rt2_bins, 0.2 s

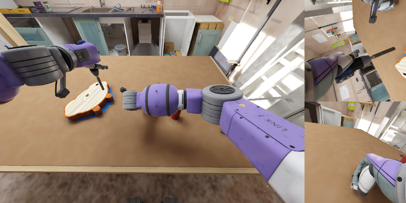R 557 35 767, 23 17 -96, 59 -81 0, 0, tips 18 39 106, 19 51 108, 7 44 67, -10 42 60. L 582 261 1052, 77 54 -33, -56 83 4, 0, tips 64 -97 79, 21 -40 84, 5 -35 74, -11 -33 67. Base. Head 0 50. Camera 179 0 1255, 64 0 -77, 0 -100 0

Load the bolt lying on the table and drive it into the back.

0 127 129 127 129 127 104 255 128 128 128 128 128 128 128 128 128 128 128 128 128 128 128 128 128 128 254 128 128 128 128 128 128 128 128 128 128 128 128 128 128 128 128 128
